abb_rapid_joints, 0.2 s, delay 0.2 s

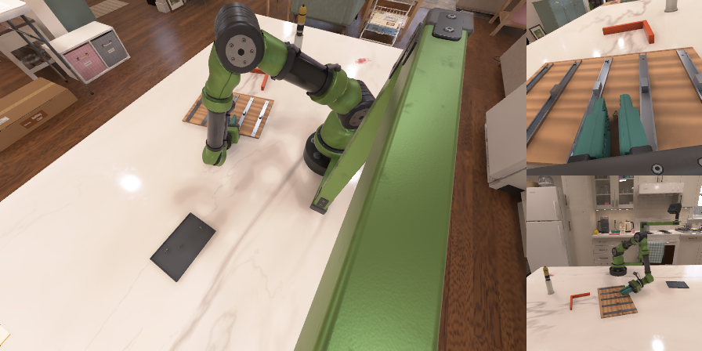R joints -38 53 -1 112 -99 93 -42, 374 31 26, 37 -89 -27, -92 -38 0, 15. Camera 12 442 530, 24 -44 -87, -88 -48 0
MoveAbsJ [-38.3,53.5,-1.1,112.2,-98.9,92.8,-42.2], vmax, fine, tool0;
g_MoveTo 15.2;

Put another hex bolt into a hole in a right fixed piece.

MoveAbsJ [-38.2,53.5,-1.1,112.2,-98.9,92.7,-42.2], vmax, fine, tool0;
g_MoveTo 3.2;
